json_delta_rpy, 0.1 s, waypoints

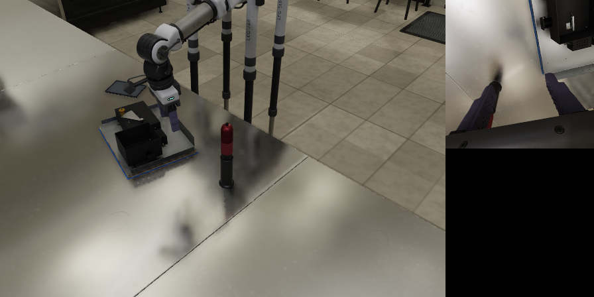R 768 285 219, -9 3 -100, -43 -90 1, 70. Base. Camera 1404 924 856, -62 -44 -64, -58 82 0

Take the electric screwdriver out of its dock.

{"arm": {"position": {"x": -44.8, "y": 115.3, "z": 40.0}, "rotation": {"roll": -0.4, "pitch": -0.6, "yaw": -0.5}}, "base": {"forward": 0.4, "left": 0.6, "turn_left": 0.0}}
